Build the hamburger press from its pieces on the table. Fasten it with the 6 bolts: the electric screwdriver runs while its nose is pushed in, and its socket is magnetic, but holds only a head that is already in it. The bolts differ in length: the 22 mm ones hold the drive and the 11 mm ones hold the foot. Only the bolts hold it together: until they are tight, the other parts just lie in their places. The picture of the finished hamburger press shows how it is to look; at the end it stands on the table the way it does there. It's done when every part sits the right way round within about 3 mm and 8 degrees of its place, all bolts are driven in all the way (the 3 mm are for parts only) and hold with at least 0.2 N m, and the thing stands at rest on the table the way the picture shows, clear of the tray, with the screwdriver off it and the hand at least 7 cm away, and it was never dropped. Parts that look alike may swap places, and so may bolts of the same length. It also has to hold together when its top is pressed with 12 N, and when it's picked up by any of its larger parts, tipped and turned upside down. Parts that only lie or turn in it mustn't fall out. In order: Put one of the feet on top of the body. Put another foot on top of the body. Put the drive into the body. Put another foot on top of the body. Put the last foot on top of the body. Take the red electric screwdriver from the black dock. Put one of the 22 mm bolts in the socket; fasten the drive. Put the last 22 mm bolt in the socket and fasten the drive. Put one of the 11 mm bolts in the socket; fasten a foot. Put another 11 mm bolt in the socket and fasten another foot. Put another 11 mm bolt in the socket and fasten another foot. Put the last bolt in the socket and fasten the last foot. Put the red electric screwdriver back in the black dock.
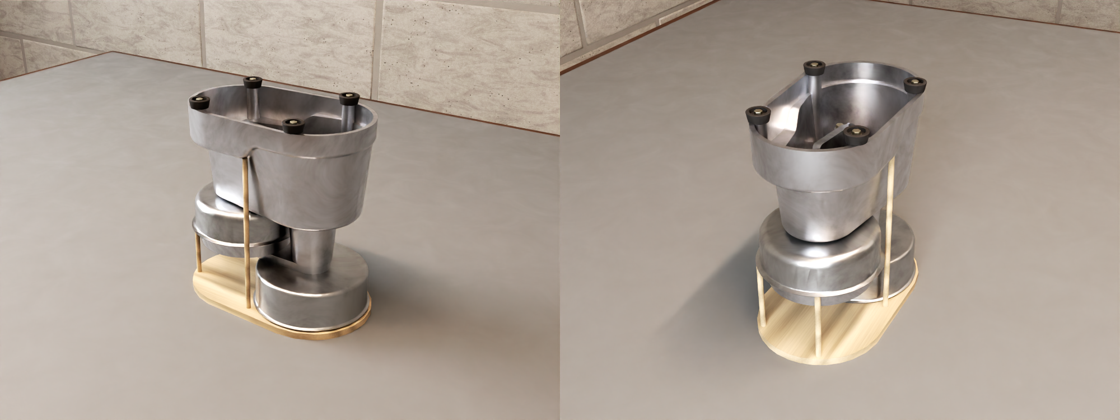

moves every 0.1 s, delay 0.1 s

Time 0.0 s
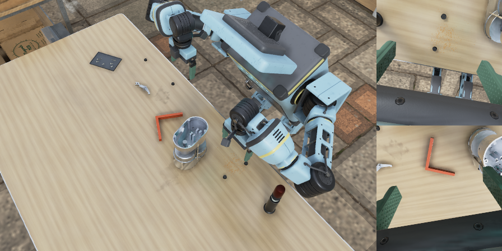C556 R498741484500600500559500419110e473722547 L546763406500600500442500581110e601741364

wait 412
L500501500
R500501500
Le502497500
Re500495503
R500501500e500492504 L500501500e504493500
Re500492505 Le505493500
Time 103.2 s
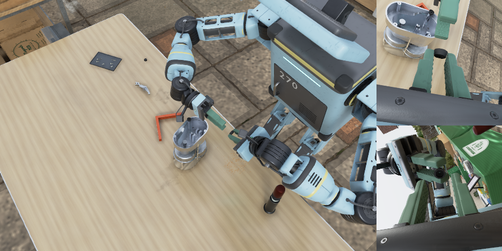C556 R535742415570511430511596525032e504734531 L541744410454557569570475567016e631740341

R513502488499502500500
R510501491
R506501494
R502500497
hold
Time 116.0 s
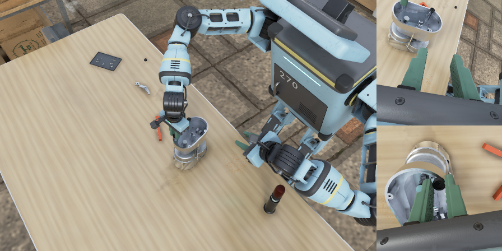C556 R490783433499600498428500570016e502702505 L547737401454557569570475567032e638736337

R500500500500500500512
hold
hold
hold
R500495500
R500487500
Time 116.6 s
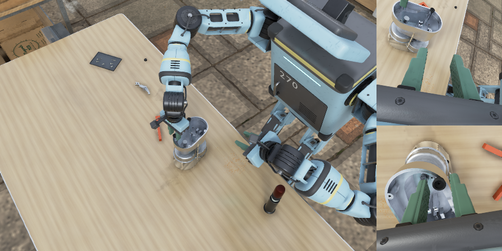C556 R490782433499600498428500570028e502702505 L547737401454557569570475567032e638736337

R501480500
R501478501
R501483501
R500491500
hold
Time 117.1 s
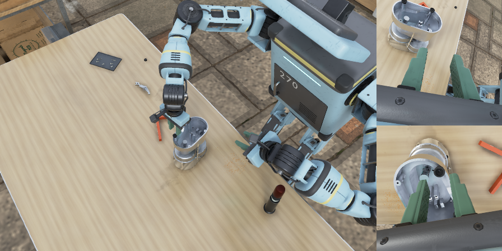C556 R490774433499600498428500570028e503698507 L547737401454557569570475567032e638736337

hold
hold
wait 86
B500499500
B500496500
B501493500
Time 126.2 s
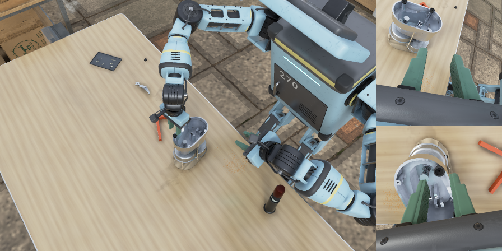C556 R490773433499600498428500570028e503697507 L547737401454557569570475567032e638736338

B501490500
L499500501 B501487500
B502485500
B502483500
B502480500
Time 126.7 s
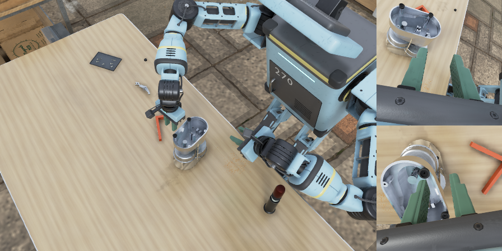C556 R485773438499600498428500570028e499697511 L542737406454557569570475567032e634736342

B502477500
B503475500
B503473500
B503471500
B503470500
